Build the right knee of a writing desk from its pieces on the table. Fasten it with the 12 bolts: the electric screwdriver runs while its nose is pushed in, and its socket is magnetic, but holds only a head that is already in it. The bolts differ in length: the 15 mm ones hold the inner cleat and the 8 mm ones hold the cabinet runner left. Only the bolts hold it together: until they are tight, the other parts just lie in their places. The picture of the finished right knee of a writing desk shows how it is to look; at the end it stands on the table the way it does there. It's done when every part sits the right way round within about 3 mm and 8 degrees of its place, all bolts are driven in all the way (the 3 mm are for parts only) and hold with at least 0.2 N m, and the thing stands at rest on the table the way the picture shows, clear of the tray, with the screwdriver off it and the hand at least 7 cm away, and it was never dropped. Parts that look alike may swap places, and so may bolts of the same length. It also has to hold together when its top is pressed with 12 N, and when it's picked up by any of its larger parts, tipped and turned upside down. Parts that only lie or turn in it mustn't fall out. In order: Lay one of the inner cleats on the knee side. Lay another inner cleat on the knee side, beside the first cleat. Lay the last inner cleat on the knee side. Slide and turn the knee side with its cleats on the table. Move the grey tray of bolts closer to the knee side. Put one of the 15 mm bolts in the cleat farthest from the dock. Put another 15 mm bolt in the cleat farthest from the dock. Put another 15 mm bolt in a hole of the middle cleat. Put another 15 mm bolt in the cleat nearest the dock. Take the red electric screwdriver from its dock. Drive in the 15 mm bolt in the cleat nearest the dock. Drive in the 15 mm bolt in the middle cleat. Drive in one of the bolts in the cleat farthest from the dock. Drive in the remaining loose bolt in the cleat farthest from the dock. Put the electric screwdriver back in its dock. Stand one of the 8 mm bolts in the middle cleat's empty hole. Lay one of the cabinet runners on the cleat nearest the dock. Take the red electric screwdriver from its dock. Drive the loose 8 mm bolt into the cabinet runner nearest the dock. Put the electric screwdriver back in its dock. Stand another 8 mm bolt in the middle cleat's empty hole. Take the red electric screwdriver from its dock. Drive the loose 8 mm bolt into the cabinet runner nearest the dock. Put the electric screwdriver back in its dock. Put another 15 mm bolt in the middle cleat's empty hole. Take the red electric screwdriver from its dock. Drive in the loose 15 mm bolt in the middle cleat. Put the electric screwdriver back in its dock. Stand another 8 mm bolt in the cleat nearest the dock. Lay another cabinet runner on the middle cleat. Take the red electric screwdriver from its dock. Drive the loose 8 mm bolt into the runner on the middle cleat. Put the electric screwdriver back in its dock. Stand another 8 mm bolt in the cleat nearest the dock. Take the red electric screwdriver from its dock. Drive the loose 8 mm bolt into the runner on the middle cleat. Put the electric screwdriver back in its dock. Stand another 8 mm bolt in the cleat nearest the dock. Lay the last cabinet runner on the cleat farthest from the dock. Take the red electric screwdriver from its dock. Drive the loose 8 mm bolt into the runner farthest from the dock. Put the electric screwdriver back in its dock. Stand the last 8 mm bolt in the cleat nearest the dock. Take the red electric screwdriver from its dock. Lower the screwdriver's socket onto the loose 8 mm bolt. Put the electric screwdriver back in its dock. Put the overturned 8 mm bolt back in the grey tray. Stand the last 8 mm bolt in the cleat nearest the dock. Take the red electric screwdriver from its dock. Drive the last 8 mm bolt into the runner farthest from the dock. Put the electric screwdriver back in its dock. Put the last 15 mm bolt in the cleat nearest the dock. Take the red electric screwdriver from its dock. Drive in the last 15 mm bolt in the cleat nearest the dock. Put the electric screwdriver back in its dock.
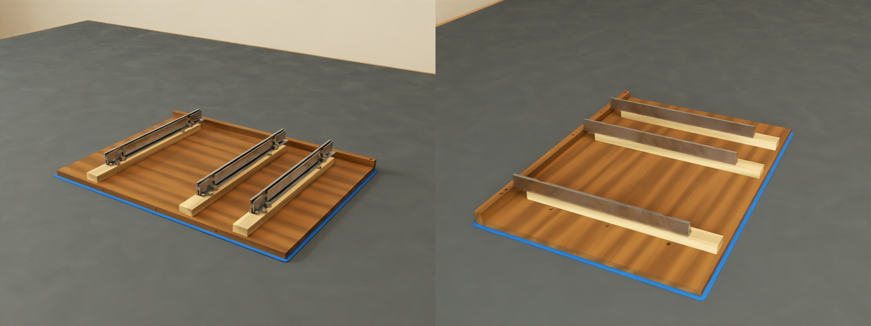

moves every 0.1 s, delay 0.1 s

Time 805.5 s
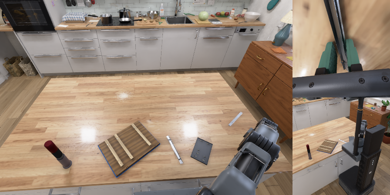C543 R658705364500600501562501421021e599620314

hold
hold
hold
hold
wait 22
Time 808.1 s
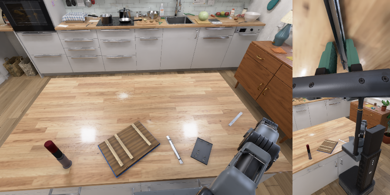C543 R658705364500600501562501421021e600620314

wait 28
R499497500
R499492500
R498485499500500500520
R496479496
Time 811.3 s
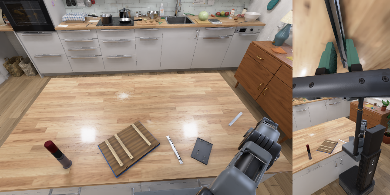C543 R658704364500600501562501421021e600618314

R493475492
R491476489
R490480489500499500500
R492487491
